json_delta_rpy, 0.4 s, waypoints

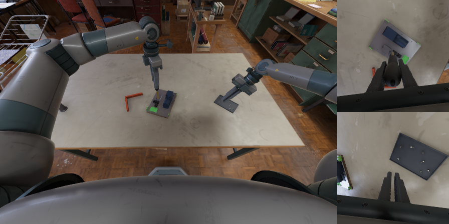R 595 -372 77, -3 43 -90, -44 -82 -37, 9. L 633 67 203, 0 0 -100, -92 -40 0, 34. Base. Head -1 56. Camera 127 -2 650, 55 0 -84, -1 -100 0

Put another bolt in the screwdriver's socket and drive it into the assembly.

{"right": {"position": {"x": 1.6, "y": -29.9, "z": -2.0}, "rotation": {"roll": -8.8, "pitch": 7.1, "yaw": -17.1}}, "left": {"position": {"x": 0.6, "y": 0.4, "z": -14.0}, "rotation": {"roll": -0.1, "pitch": 0.0, "yaw": 0.0}, "grip": 0.19}, "base": {"forward": 0.1, "left": 0.1, "turn_left": 0.0}, "head": {"pan": -0.1, "tilt": 0.0}}
